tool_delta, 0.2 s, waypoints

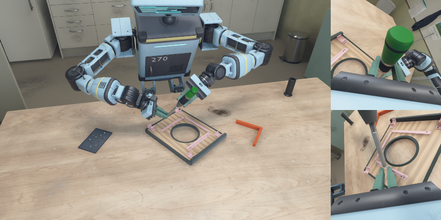R -10 785 999, 75 65 14, -7 30 -95, 9. L 67 671 951, -74 43 -52, -67 -58 47, 31. Base. Camera 876, -1 60 80, 100 1 0

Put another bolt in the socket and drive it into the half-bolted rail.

R501499500500500500501 L500500500500500500469 B500500500
